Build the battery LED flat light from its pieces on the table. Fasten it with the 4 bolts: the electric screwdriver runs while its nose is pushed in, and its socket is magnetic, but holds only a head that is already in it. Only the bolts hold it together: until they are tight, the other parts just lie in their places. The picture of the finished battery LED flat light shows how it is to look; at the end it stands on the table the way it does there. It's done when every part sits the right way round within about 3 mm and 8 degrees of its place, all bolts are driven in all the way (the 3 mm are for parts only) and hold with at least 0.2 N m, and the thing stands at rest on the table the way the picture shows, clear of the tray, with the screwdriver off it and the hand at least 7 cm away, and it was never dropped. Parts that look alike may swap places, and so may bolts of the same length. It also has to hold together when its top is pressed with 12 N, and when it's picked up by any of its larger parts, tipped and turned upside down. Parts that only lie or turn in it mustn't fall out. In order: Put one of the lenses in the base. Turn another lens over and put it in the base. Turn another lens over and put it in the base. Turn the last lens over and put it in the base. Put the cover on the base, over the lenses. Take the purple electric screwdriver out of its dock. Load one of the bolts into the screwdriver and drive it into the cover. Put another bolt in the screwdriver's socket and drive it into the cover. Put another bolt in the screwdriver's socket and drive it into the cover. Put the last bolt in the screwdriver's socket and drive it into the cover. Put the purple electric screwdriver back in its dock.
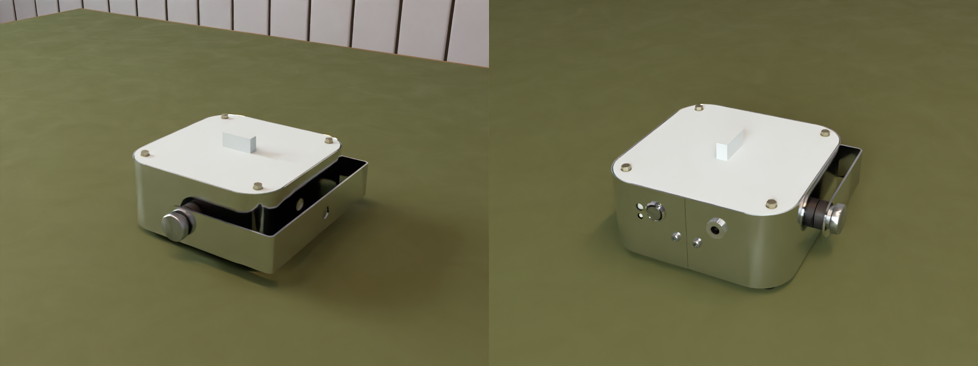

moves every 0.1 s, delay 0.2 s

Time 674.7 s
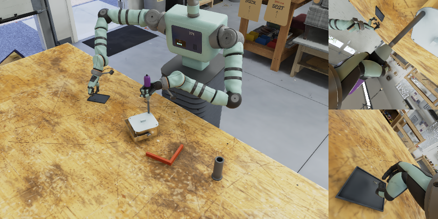C538 R400751606501600500450500413004t515527590i515552592m506536562e414662687 L471708545441508419581497441000t530445586i516470560m505471559e585718550

R503510496 L502480502
R502508498 L503479502
R502505500 L503483503
R502503501 L502489501
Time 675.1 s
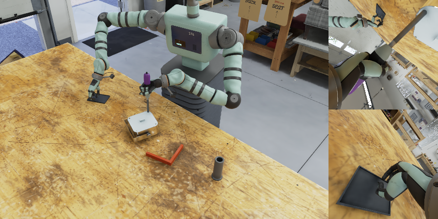C538 R400756604501600500448501415004t515527590i515552592m506536562e414667685 L471703545441506419581497441000t530445586i517470560m505471559e584716548

R502502500500501500500 L501495500
hold
hold
Rt500501500i500500501
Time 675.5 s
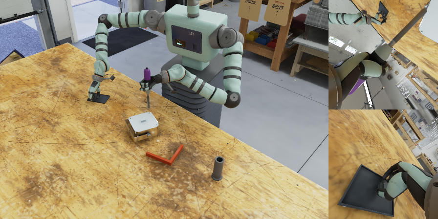C538 R400758604501600500447500415004t515527590i515552591m506536562e414669684 L471699545441507419581497441000t530445586i517470560m505471559e582714546

Rt500505500i500497501
hold
Ri500496501 Lm500491489
Rt500503500i500496501 Lt497492495
Ri500496501
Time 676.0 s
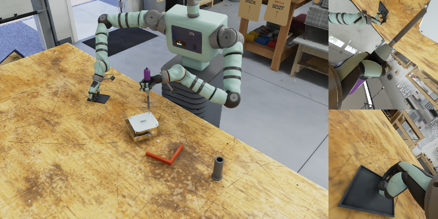C538 R400758604501600499447500415000t515531590i515549591m506536562e414669684 L471699545441507419581497441000t530445586i517470560m505471559e582714547

Rt500503500i501496500
Rt500503500i501496500
Rt500499500i500500501
Rt500500499i500500499m500500499
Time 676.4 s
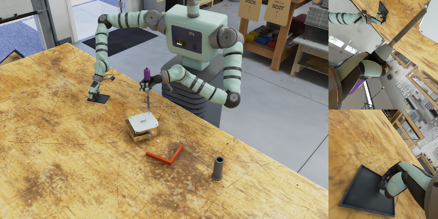C538 R400759604501600500447500415000t515533590i516545591m506536562e414669684 L471699545441507419581497441000t530445586i516470560m505471559e582714547

Rt500502498i500498499m500500498
Rt500502499
Rm500500498 Lt498492495
hold
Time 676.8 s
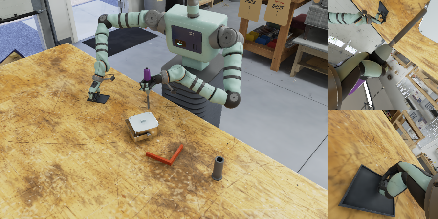C538 R400759604501600500447500415000t514533590i516544591m506536561e414669684 L471699545441507419581497441000t530445586i516470560m505471559e582714547

hold
R501498501m500500499
R502497501
R501496500
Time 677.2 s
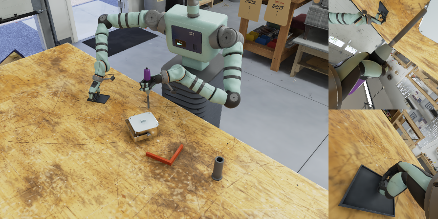C538 R400759604501600500447500415000t514533590i516544591m506536560e414669684 L471699545441507419581497441000t530445586i516470560m505471559e582714547

R501496500
R501496500
hold
hold
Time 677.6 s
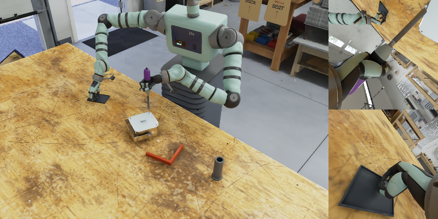C538 R400758604501600500447501415000t514533590i516544592m506537559e414669684 L471699545441507419581497441000t530445586i516470560m505471559e582714547

hold
hold
Lt499492494
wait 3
Lt498492495
hold
hold
R501498501500499500500
R501497501500497500500
R501496501500494500500
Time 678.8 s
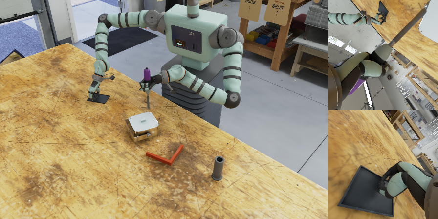C538 R400758604501600500447501415000t514533590i516544592m506537559e414668684 L471699545441507419581497441000t531445585i517470560m505471559e582714547

R502495501500488500500
R501493500500484500500
R501494500500482500500
R502496501500481500500
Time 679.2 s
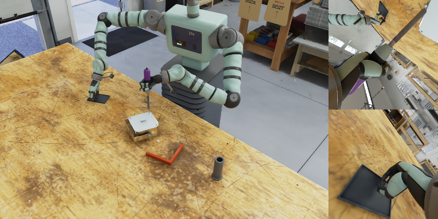C538 R400757604502600500459501409000t514533590i516544592m506537559e413666684 L471699545441507419581497441000t531445585i517470560m505471559e582714547

R502498501500481500500
R502498500500481500500 Lt497492495
R501497500500481500500
R500497500500481501500e501478461
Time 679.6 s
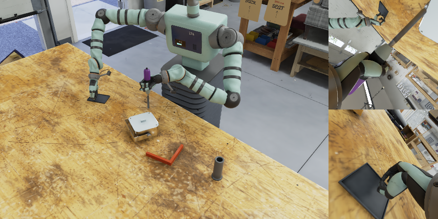C538 R400756604502600500487501401000t514533590i516544592m506537559e412659679 L471699545441507419581497441000t531445585i517470560m505471559e582714547

R501497501500481501500 Le500498499
R502498503501481500500e501496479
R502499502501481499500e501502484
R501498500501481500500e500505488
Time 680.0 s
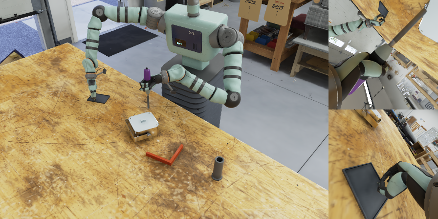C538 R400755604501600500516500401000t514534590i516544591m506536559e412650665 L471699545441507419581497441000t530445585i517470560m505471559e583714547

R502498500500481500500e500508491
R502500501500481500500e500511493
R502497500500481500500e500510494
R503500502501481500500e500513494
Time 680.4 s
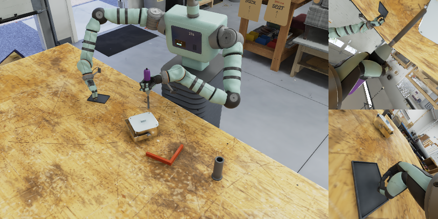C538 R400755605501600500544500410000t514534590i516544591m506536559e412652661 L471699545441507419581497441000t530445585i517470560m505471559e582715546

R501499501500481500500e500514494
R500498499500481500500e500513493
R501499500500482500500 Le499501498
R501498500500482500500e502511489
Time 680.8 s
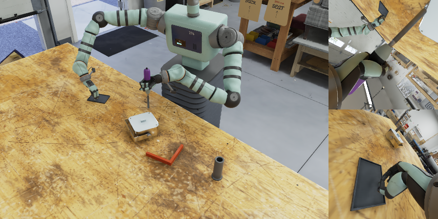C538 R400755605501600501568500427000t514534590i516544591m506536559e412656659 L471699545441507419581497441000t530445585i517470560m505471559e583714547

R502496500500481501500
R503498501500481501500
R502498500500481500500
R501500500500481500500
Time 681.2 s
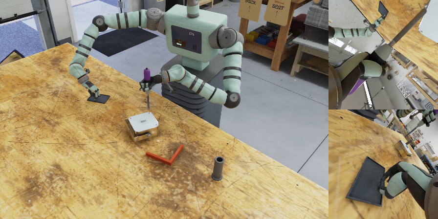C538 R399755605500600501586500449000t514534590i516544591m506536559e412660655 L471699545441507419581497441000t530445585i517470560m505471559e582714546

R502502500500482500500 Lt498492495
R502502500501483500500
R501503501501486500500
R501504501500489501500
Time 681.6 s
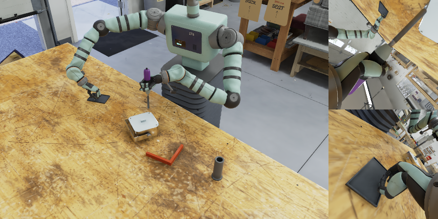C538 R399756605500600501597500475000t514534590i516544591m506536559e414664648 L471699545441507419581497441000t530445585i517470560m505471559e582714546

R501504501500494501500
R502502501
R502500501
hold
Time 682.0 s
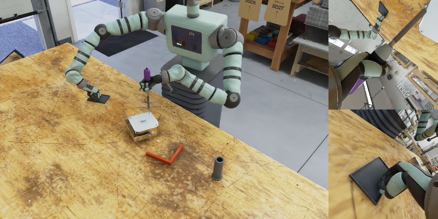C538 R399759605500600501599500488000t514534590i516544591m506536559e415668643 L471699545441507419581497441000t530445585i517470560m505471559e582714546

Rt500499500i499501500m500500501
Rt500496500i499505500m500500502
Rt500494500i499508500
Rt500494500m499500502
hold
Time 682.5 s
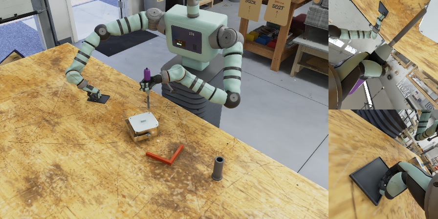C538 R399759605500600501599500488000t514532590i516546591m506536560e415668643 L471699545441507419581497441000t530445585i517470560m505471559e582714546

Rt500497501m500500501
Rt500499501m500500501
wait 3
R502496501 Li501491485
R502494500
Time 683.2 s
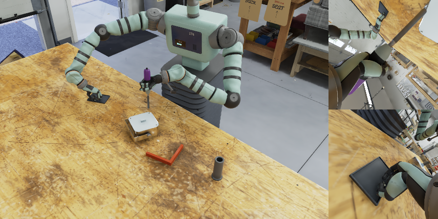C538 R399759605500600501599500488004t514527590i515552591m505536562e415668643 L471699545441507419581497441000t530445585i517470560m505471559e582714546

R502494500
R502494501
R501494501500502500500e499501504 Lm499490490
R501495501500506500500
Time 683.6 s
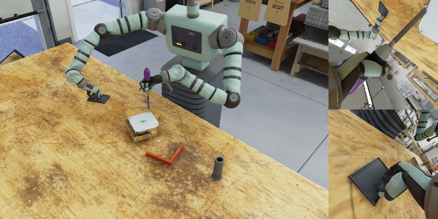C538 R399758605500600502599500488005t514527591i515552591m505536562e415667643 L471699545441507419581497441000t530445585i516470560m505471559e582714546

R501495502501512499500
R501495502502517499500
R502494502502521499500 Li502491484m500491489
R502494502502524499500
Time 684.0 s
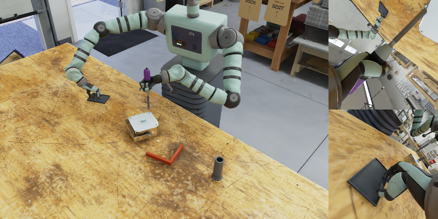C538 R399756605501600503597500475005t514527591i515552591m505536562e414666647 L471699545441507419581497441000t530445585i516470560m504471559e582714546

R501494502503526498500 Lm501491489
R501494502502526498500
R501494501502526498500
R501494502502526498500
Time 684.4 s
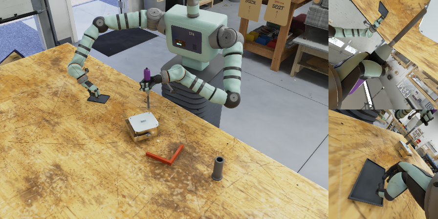C538 R399754606505600506581500442005t514527591i515552591m505536562e412662655 L471699545441507419581497441000t530445585i517470560m504471559e582714546

R501494502501526498500 Lt498493495
R500494502501525497500
R500495502501525497500
R500496502501526497500
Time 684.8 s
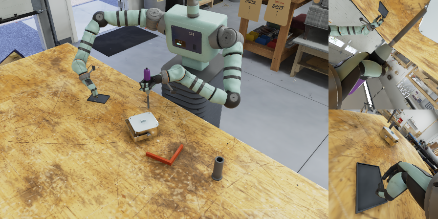C538 R400753606510599506552499415005t514527591i515552591m505536562e411657664 L471699545441507419581497441000t530445585i517470560m505471559e582714546

R501495502501526497500
R501495502500526497500
R501495502500526498500
R501495502500525498500
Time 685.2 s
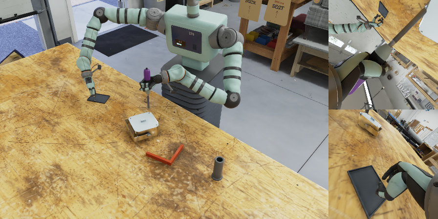C538 R400751607517599502515499401005t514527591i515552591m505536562e412654671 L471699545441507419581497441000t530445585i517470560m505471559e582714546

R502494502499525497500
R502495502499526497500
R501495502499526497500
R501495502499525498500
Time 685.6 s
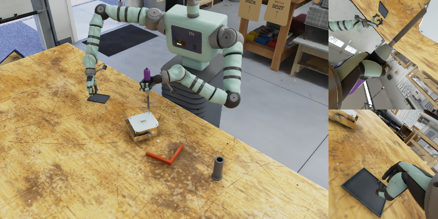C538 R401750607521598494476499403005t514527591i515552591m505536562e412652678 L471699545441507419581497441000t530445585i517470560m505471559e582714546

R501495502498525498500
R501495503498526498500
R501494503498526498500
R502494502497526498500
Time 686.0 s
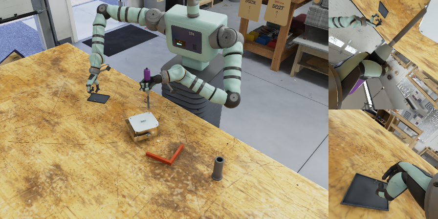C538 R401748607521597484440499420005t514527591i515552591m505536562e414654685 L471699545441507419581497441000t530445585i517470560m505471559e582714546

R502495502497526499500
R502495502498525499500
R502495502498525499500
R502495502497525499500
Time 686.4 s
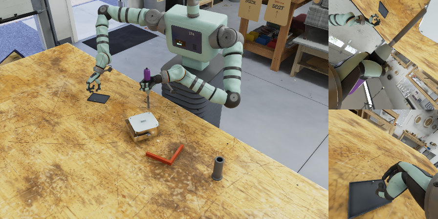C538 R400747607515595473414499449005t514527591i515552591m505536562e414657688 L471699545441507419581497441000t530445585i517470560m505471559e582714546

R502499502497523500500
R501505502498518500500
R501510501499510500500 Li501491483
R502513500
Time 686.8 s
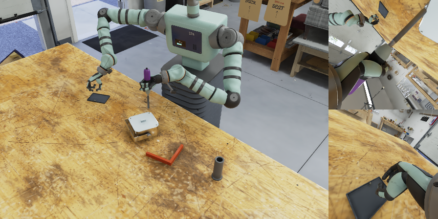C538 R400746607505594465401499483005t514527591i515552591m505536562e414661686 L471699545441507419581497441000t530445585i517470560m505471559e582714546

R502509500
hold
hold
hold
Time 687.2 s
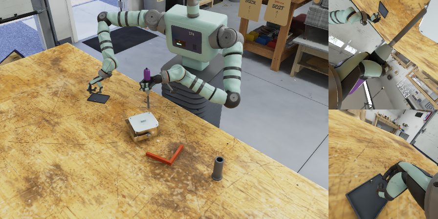C538 R400751607504593465401499488005t514527591i515552591m505536562e413665684 L471699545441507419581497441000t530445585i516470560m505471559e582714546

Lm499491489
R501498500500501500500
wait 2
Lm500491489
Lt499493496
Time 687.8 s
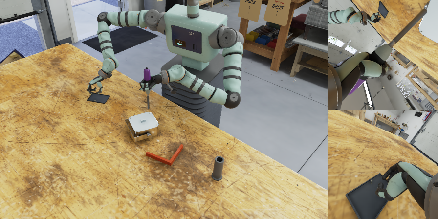C538 R400751607503593465401499489005t514527591i515552591m505536562e413666684 L471699545441507419581497441000t530445585i516470560m504471559e582714546

Li502491483m501491489
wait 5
R501499500
R501500498
R502503495
